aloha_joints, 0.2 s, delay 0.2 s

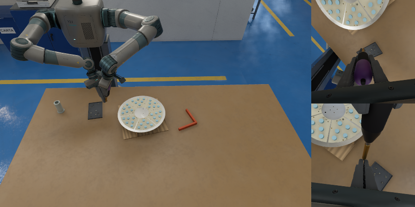R joints 97 1 -112 106 63 -58 -103, 547 164 112, 33 27 -90, 64 -77 1, 2. L joints 109 38 -114 88 126 -82 -66, 599 209 247, -27 -23 -93, 92 -34 -19, 35. Torso joints 684. Base. Camera 1496 468 1109, -67 2 -74, 3 100 0
[1.909, 0.670, -1.982, 1.544, 2.208, -1.427, -1.155, 0.27, 1.694, 0.016, -1.960, 1.855, 1.105, -1.021, -1.804, 0.02, 0.684, 0.000, 0.000, 0.000]

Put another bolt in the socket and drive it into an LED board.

[1.910, 0.670, -1.981, 1.543, 2.210, -1.429, -1.155, 0.00, 1.698, 0.014, -1.957, 1.854, 1.110, -1.022, -1.806, 0.03, 0.684, 0.000, 0.000, 0.000]
